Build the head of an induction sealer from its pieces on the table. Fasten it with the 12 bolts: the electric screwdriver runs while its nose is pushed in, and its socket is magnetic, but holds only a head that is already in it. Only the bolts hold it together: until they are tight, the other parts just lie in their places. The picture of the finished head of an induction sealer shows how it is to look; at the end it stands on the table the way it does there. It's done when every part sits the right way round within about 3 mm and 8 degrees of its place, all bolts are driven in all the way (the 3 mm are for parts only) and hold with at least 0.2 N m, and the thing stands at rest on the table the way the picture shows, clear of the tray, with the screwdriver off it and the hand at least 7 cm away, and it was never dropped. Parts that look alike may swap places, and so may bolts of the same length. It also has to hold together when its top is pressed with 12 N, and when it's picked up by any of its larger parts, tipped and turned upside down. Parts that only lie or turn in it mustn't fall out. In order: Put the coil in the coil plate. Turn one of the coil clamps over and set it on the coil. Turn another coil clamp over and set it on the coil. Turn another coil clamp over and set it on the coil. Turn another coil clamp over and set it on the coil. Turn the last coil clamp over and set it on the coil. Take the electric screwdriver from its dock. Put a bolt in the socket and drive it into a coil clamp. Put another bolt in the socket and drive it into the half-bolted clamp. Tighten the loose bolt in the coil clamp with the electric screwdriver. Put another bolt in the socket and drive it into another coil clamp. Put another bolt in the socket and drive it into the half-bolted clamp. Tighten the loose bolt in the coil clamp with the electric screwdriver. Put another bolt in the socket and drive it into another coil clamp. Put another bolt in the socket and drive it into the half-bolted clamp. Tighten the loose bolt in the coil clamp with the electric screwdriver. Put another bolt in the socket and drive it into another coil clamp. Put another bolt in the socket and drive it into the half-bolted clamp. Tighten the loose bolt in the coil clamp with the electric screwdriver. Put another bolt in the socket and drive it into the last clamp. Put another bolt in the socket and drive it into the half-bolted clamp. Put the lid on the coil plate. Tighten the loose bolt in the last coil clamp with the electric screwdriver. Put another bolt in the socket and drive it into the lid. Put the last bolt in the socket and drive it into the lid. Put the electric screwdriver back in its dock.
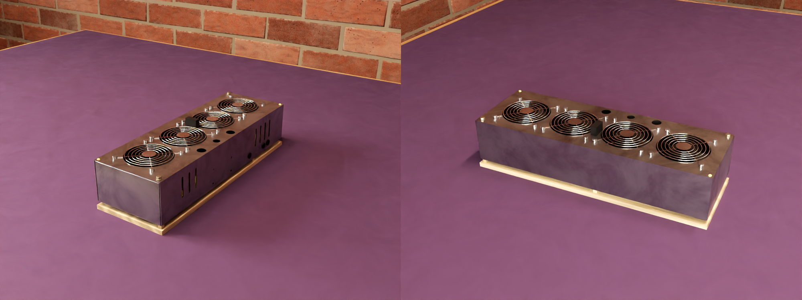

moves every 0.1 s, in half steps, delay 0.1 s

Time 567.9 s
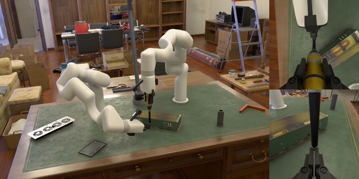C521 R510699601583530548550500413002e395620632 L513657603500600500458500591032e569588694

L500502500
L500502500
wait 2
L501500502
R500498500
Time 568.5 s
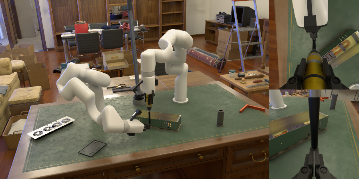C521 R510699601583530548550500413002e395620632 L513658603500600499458501591032e569588694

hold
hold
hold
L500500500
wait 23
L500500500500492500500
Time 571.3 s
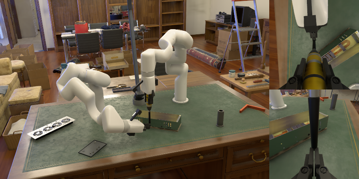C521 R510699601582531548550500413002e395620632 L513658603500600499458501591032e569588694

L500502500500476500500
L501502497500458500500
L502500499500444500500
L502500499500436500500
